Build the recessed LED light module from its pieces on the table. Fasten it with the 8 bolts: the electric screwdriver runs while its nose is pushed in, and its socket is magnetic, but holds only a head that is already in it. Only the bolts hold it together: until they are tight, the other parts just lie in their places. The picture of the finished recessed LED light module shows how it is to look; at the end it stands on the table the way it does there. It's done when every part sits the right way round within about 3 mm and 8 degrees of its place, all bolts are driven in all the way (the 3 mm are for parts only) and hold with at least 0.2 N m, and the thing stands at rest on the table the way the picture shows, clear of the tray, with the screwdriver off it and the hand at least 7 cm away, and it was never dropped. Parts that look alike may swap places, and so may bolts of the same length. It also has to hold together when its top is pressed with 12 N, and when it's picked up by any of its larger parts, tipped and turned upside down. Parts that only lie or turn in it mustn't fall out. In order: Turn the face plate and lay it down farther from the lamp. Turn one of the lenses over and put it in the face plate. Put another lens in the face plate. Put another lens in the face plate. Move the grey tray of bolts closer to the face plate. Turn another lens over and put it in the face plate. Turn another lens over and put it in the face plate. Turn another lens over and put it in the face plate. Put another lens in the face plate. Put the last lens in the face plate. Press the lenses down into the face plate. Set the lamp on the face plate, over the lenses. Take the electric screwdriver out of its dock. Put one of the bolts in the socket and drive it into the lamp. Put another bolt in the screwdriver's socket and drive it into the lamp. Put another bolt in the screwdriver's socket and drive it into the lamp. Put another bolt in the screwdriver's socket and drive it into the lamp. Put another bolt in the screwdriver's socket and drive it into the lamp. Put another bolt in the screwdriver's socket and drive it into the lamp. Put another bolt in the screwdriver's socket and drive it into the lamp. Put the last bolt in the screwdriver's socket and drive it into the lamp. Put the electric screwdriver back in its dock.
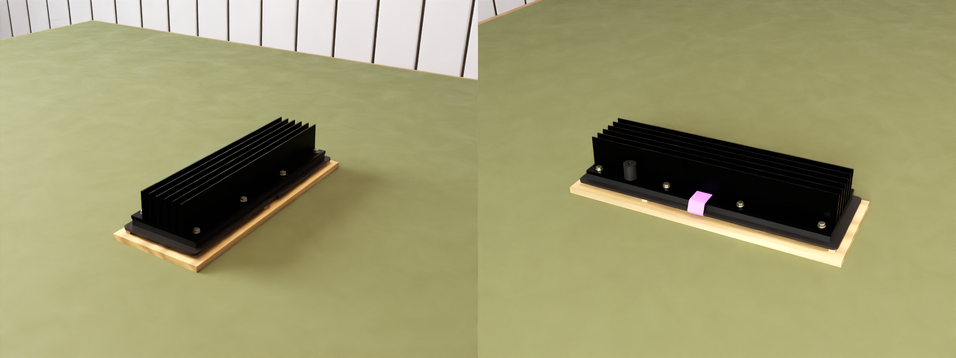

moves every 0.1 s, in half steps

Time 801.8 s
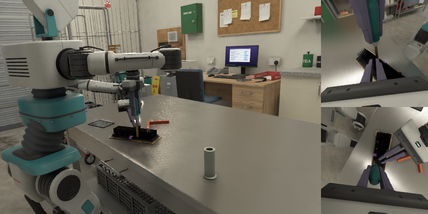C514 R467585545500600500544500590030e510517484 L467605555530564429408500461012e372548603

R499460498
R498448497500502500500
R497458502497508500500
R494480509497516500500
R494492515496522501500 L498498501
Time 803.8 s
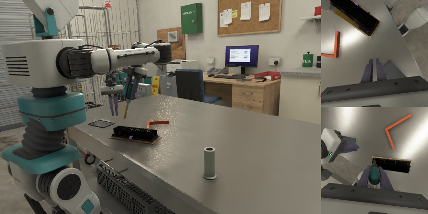C514 R455571577469595502576526441030e502511507 L427602608503599490404500471012e352519618

R476498525501566512500 L441514569534504509500
R477498522504562512500 L443522567533504511500
R477496519504554509500 L448528564533506511500
R479498515503544508500 L453534557534506509500
R486498511504530505500 L462536546530504507500
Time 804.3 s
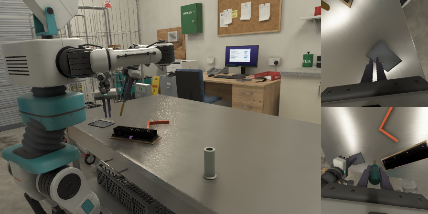C514 R449571583467592522535533413030e505512501 L412609625495597522403501476012e346517619

R491498504502518503500 L472536533523502508500
R494498502501510502500 L481528522516502505500
R498500501 L490516513511502502500
L494508505506500501500
hold
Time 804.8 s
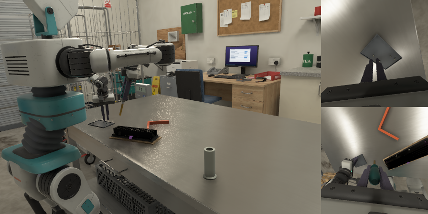C514 R448571583467591525529534411030e505512501 L409615630492594533403500477012e347519619

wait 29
L500500500500500500497
L500502500500500500506
L500504500
L500508500
L498510501500498500500
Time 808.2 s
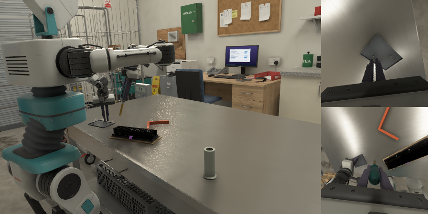C514 R448571583467591524529534411030e505512501 L409616630492594533403500476008e347520619

L498510501
L500510500500498500500
L500508500
L500506500
L500504500
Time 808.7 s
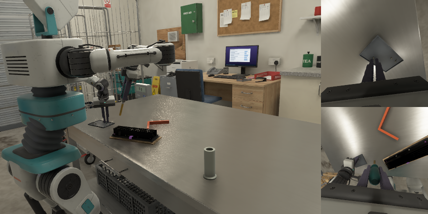C514 R448571583467591524529534411030e505512501 L408618630492594533403500475008e348521618

L502504499
L502504499
L500504500
hold
L500504500
L500500500
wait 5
L500500500500500500492
hold
hold
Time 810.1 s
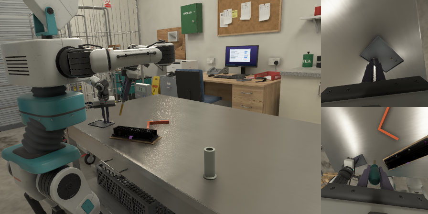C514 R448571583467591524529534411030e505512501 L409619629492594533403500475008e348522618

hold
hold
hold
hold
hold
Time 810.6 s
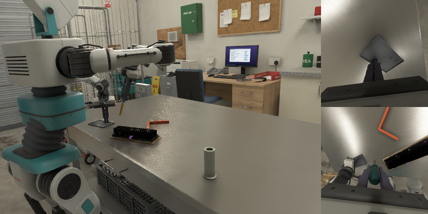C514 R448571583467591524529534411030e505512501 L409619629492594533403500475002e348522618

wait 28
L500496500
L500488500
L500478497494496499500
L503472490488490497500
L510470483477482492500
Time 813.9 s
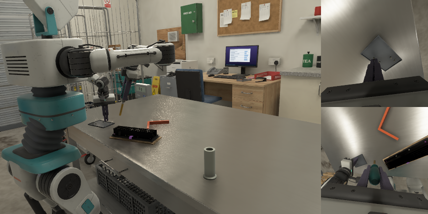C514 R448571583467591524529534411030e505512501 L409614628492595529404500472002e346520619

L515470474466474488500
L523476461457468482500
L529488449456466478500
L534498442457466475500
L536504438460466473500
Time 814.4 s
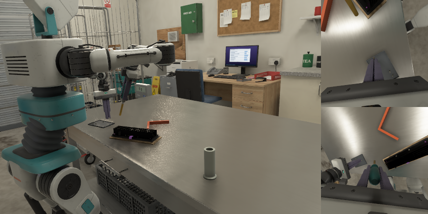C514 R448571583467591524529534411030e505512501 L416610617506599490417500445002e339523619

R497504502 L537508440463466470500
R489514506 L537512443465468469500
R481530512 L533512451471472471500
R476542518 L526510461478476474500
R476540515 L517506472483482480500
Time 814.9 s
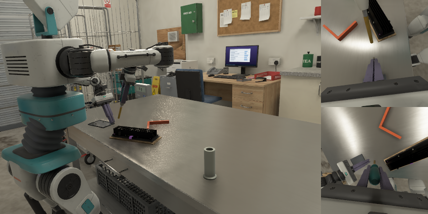C514 R444577586467591524529534411030e504515504 L425612602538587468436500423002e328532617

R483526510 L510504483489488486500
R491512504 L504504492494494492500
hold
hold
L500500500
hold
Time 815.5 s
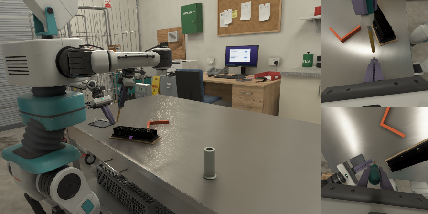C514 R442581587467591524529534411030e503517506 L426613600546582466440499420002e325535616

hold
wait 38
R493498508
R484496515
R482502516
R485510514
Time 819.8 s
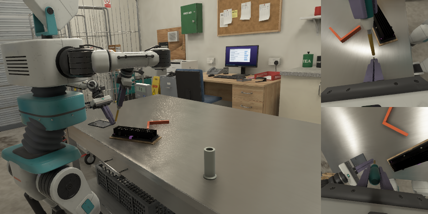C514 R439581590467591524529534411030e501517509 L426613600545582466440500420002e325535616

R489512506
R496508501 L500498500
R500504500
R500502503
hold
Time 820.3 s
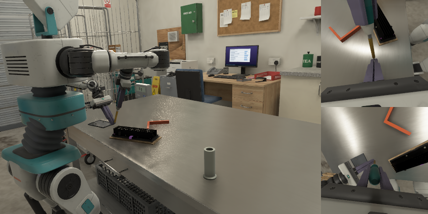C514 R438583591467591525529535411030e500518511 L426613600545583466440499420002e325535616

R496500501
hold
R499502498
hold
hold
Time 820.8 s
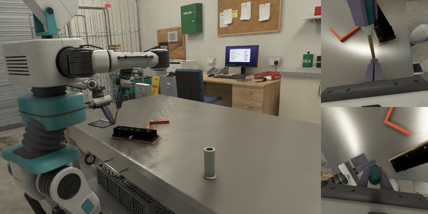C514 R438583591467591525529535411030e500518511 L426613600545583466440499420002e325535616

hold
hold
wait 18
R498504501503492498500
R497506502506482495500
R497504500508476494500
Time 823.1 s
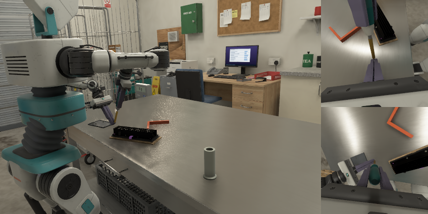C514 R437583591467591525538537415030e500518511 L426613600545583466440499420001e325535616

R497504500508476494500
R497504500508476494500
R498502501508476494500
R498500501508476494500
R497502500508476494500
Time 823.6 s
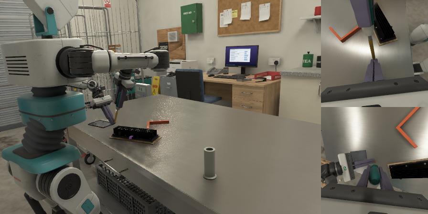C514 R438583591467591525558540429030e500518511 L426613600545582466440500420002e325535616

R497502500508476494500
R499502498508476494500
R499502498508478494500
R500502500508478494500
R500502500508476494500
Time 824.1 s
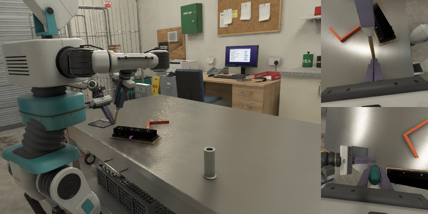C514 R438583591467591525574541447030e500519511 L426613600545583466440500420001e325535616

R501500502506476495500
R498500501508478494500
R498500501508478494500
R498500501508476494500
R500502500508476494500
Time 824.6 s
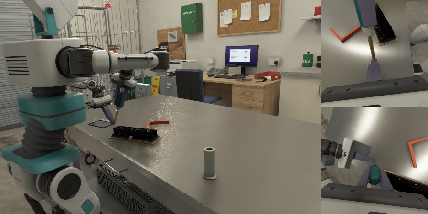C514 R438584591467591524586539468030e500519511 L426613600545582466440499420000e325535616

R497502500508478494500
R500498500509478496500
R500496503509478496500 L499502498
R500498500500500500500 L500500500
hold
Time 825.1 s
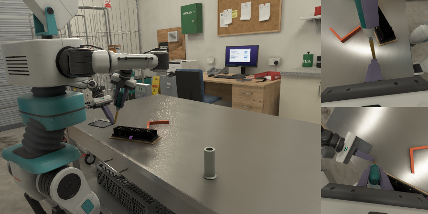C514 R438584590468592523591536481030e499519511 L427613600545582466440500420000e325535616

hold
hold
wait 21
L500500500500500500514
L500500500500500500512
hold
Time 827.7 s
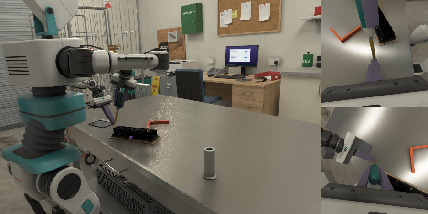C514 R438584590468592524591537479030e500519511 L427613600545582466440499420001e325535616

hold
hold
L494500505
L486500508
R505494496500496500500 L491492504499500498500
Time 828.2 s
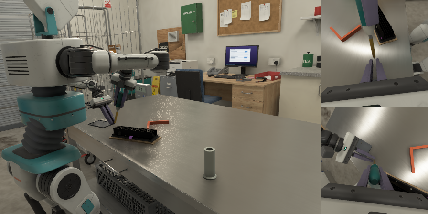C514 R438584591468592524590537479030e500520511 L425613601545582466440499420012e323534615

R510488493499490498500 L504484495499502498500
R520478487496480495500 L510482490499502498500
R530468480497472492500 L512480489499502498500
R539464469497464490500 L512480489499502498500
R545468457496458488500 L515478486498502497500
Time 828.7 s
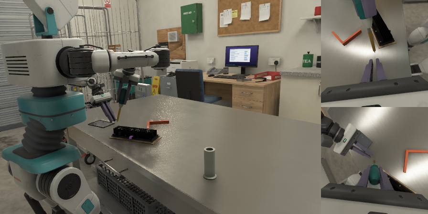C514 R444578585469594514595531499030e501516509 L427608599546581464439500421012e324533616

R550476453496456488500 L530470470496504495500
R549484451496458488500 L553462451495506494500
R549490449496460488500 L569468439495506494500
R547496445499460488500 L574480435494506492500
R547498443499460488500 L576490434494506492500
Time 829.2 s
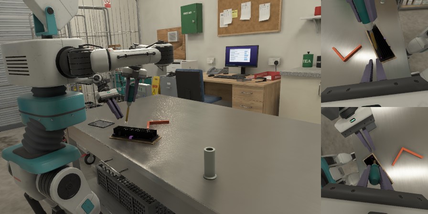C514 R458574572477597501591521536030e504512503 L442600586549576458435500424012e335535617

R547498440500460487500 L574496432495504494500e571512495
R547496440502462489500 L574498432495504494500
R549496439502462489500 L574498432494504492500
R551498437502462489500e515490444 L576500431494506492500
R550498436502462489500 L577500433495506494500
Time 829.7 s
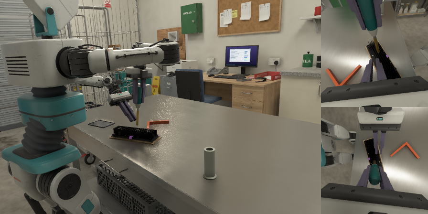C514 R472573554489599497573510568030e509511488 L463600566551571451431500428012e356539613

R547496435504462489500 L576502434495504494500
R541496437504464492500 L570504436494504492500
R535496447502470493500 L558506444495504494500
R529498456502476493500 L548506457496504495500
R522498469502484496500 L533504471496502495500
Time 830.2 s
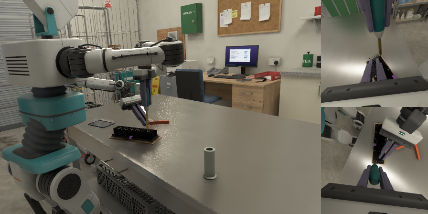C514 R482573540498600499550502586030e512511470 L480601551552566446428500431012e374545603

R513498480502490499500 L518502481
R506500491 L508502491499500498500
hold
R500498500499500498500
hold
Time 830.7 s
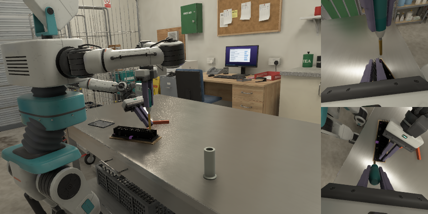C514 R484573536499600500544501590030e511511466 L484601547552564444427500432012e376546601

hold
hold
hold
hold
hold
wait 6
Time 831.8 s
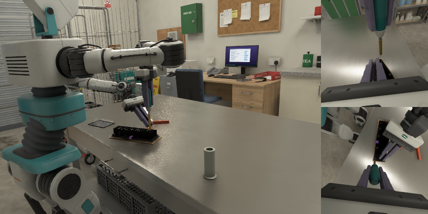C514 R484573536500600499544501590030e511511466 L484601548552564444427500431012e376546601

hold
hold
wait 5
R498502501
R498512504 L498504501
R498522504 L498510501
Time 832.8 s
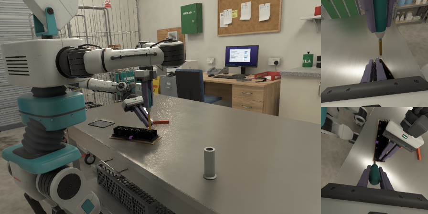C514 R484574536500600499544501590030e511512467 L483602548552564444427500432012e376546601

R498532504 L498518501
R497536502501500502500 L498520501
R497530502 L498514501
R501520502 L500508500
R501510502502500499500
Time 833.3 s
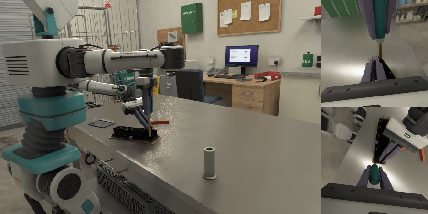C514 R484583537499600500544500590030e512515467 L483606548552564444427500431012e375549600

R501504502
hold
R501500502
R500500503
R498498504
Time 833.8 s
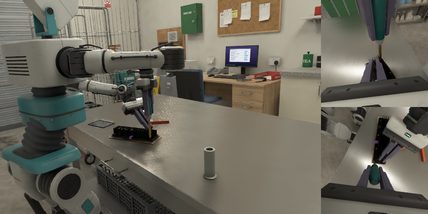C514 R484584538500600500544500590030e512515467 L483606548553564444427500431012e375549600

R497498500e500492500
R498498497 L499502498
R502498496
R504498499
R505498504
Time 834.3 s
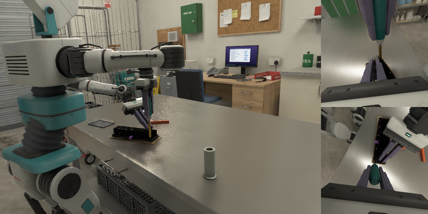C514 R484584537500600501544500590030e512514467 L483606548553564444427500431012e375548600

R502498506
R497498502
R494500499
R499500496
R504500495
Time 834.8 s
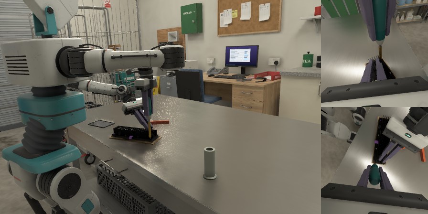C514 R484584537500600500544500590030e512514467 L483606548553564444427500431012e375548600

R504500499
R502500503
hold
R498500501
R498502501
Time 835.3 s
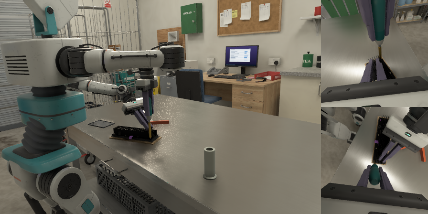C514 R484584537499600500544500590030e512515467 L483606548553564444427500431012e375548600

hold
R501500502
R501500502
hold
hold
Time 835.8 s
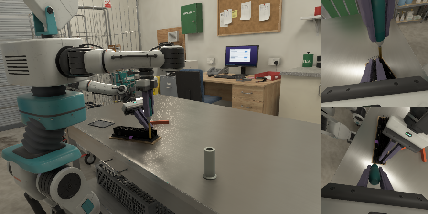C514 R484585537499600500544500590030e512515467 L483606548553564444427500431012e375548600

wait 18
R500500500
R500502500
R502506499
R503510500
R500512500
R500512500
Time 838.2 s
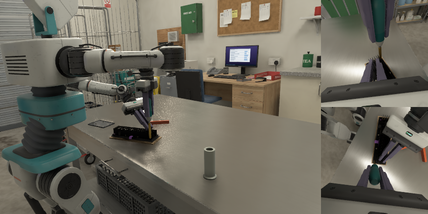C514 R484585537499600500544500590030e512515467 L483606548553564444427500431012e375548600

R500512500
R500514500
hold
R502516499 L500502500
hold
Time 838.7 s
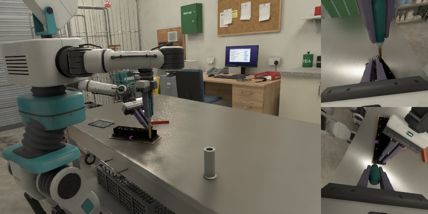C514 R484586537500600500544500590030e512515468 L483606548553564444427500431012e375549600

hold
hold
hold
hold
hold
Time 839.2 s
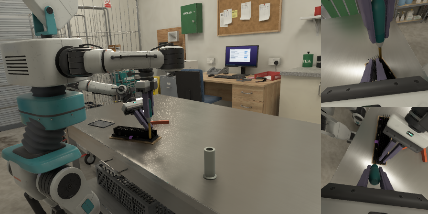C514 R484586537499600500544500590030e512515467 L483606548553564444427500431012e375549600

hold
hold
hold
hold
hold
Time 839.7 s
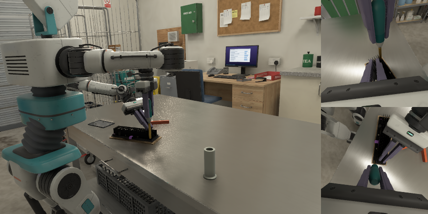C514 R484586537499600500544500590030e512515467 L483606548553564444427500431012e375549600

hold
hold
hold
hold
hold
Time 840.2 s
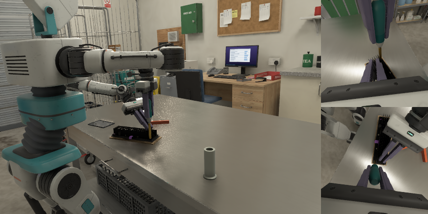C514 R484586537499600500544500590030e512516467 L483606548553564444427500431012e375549600

hold
hold
hold
hold
hold
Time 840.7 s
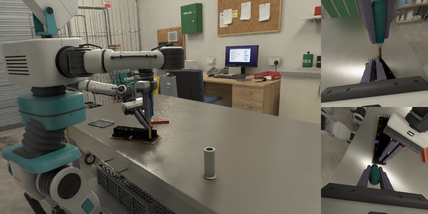C514 R484586537499600500544500590030e512516467 L483606548553564444427500431012e375549600

hold
hold
hold
hold
hold
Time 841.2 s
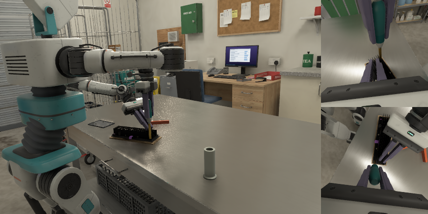C514 R484587537499600500544500590030e512516467 L483606548553564444427500431012e375549600

hold
hold
hold
hold
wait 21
R500506500
